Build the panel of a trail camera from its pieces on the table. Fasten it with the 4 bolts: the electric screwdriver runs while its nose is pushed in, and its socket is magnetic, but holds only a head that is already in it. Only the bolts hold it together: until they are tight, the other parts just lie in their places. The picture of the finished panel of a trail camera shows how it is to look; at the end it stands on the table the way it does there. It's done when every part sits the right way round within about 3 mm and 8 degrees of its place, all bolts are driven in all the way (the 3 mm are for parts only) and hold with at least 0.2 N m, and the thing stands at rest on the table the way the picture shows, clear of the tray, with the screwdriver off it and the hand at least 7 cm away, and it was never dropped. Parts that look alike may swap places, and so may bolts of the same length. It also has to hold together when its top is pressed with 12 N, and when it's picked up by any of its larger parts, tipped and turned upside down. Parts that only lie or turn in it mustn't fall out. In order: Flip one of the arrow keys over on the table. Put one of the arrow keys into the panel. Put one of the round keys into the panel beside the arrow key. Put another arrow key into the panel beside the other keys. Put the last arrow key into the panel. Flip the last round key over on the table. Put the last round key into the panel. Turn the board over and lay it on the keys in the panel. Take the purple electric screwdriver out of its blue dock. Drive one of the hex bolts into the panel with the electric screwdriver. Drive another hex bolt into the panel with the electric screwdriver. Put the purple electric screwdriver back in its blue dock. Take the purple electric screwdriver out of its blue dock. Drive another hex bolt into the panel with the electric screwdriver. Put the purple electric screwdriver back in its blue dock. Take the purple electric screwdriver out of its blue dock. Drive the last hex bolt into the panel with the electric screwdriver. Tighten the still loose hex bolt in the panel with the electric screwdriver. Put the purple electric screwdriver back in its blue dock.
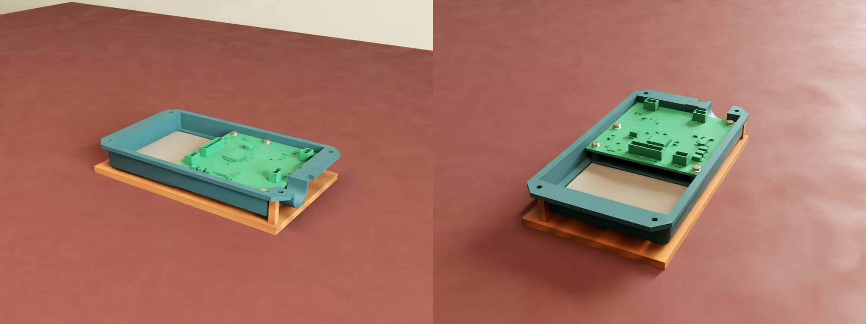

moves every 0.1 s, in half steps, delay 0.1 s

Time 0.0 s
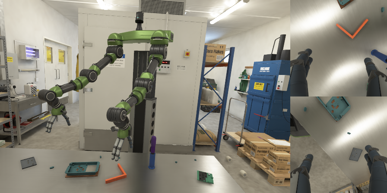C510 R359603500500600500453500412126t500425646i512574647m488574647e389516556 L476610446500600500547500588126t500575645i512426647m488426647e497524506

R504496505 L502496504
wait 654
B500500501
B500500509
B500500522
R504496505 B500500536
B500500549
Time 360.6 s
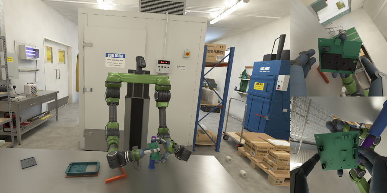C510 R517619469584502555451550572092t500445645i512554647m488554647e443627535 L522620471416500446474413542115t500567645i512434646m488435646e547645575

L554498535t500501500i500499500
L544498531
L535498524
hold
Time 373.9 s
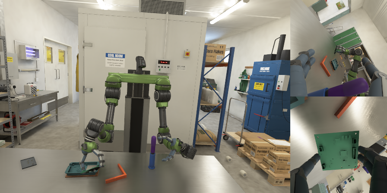C510 R433637445536577447589455496092t500445645i512554647m488554647e429635546 L533620477416500446474413542118t500568645i512433646m488433647e549645578

R455526546520484527500
R455524546521484526500
R457524548522486524500
R458524549524486525500
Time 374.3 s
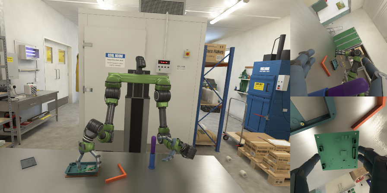C510 R426642452528587459595470501092t500445645i512554647m488554647e429636547 L533620477416500446474413542118t500568645i512433646m488433647e549645578

R458522549525486524500
R458520549526486522500
R458518549524488521500
R459518552526488519500
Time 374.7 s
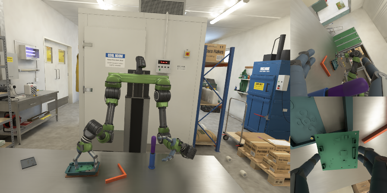C510 R418647461517595475599484506092t500445645i512554647m488554647e428637549 L533620477416500446474413542118t500568645i512433646m488433647e549645578

R459518554526488519500
R462518554527488518500
R467518550525490516500
R472514544523492512500
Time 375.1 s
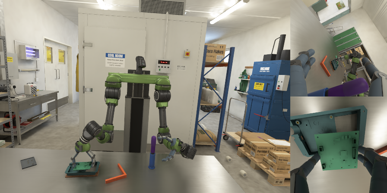C510 R412650469509599488599492511092t500445645i512554647m488554647e428638551 L533620477416500446474413542118t500568645i512433646m488433647e549645578

R479510534517494510500
R484506525512496507500
R491502516509496504500
hold
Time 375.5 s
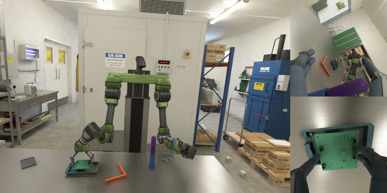C510 R407652475502600499599498514092t500445645i512554647m488554647e427639553 L533620477416500446474413542118t500568645i512433646m488433647e549645578

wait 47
Rt500509501
hold
hold
Ri500493500
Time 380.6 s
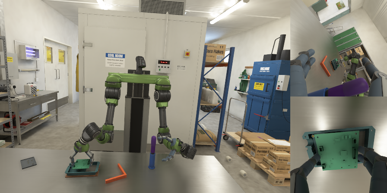C510 R407652476502600501599498515092t500445645i512554647m488554647e427639553 L533620477416500446474413542118t500568645i512433646m488433647e549645578

hold
hold
hold
hold
R499502504
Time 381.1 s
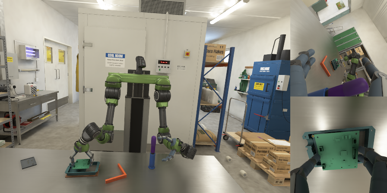C510 R407652476502600501599498515092t500445646i512554646m488554647e427639553 L533620477416500446474413542118t500568645i512433646m488433647e549645578

R499508504502500501500
R498516503503500502500
R498522503508500503500
R499524502
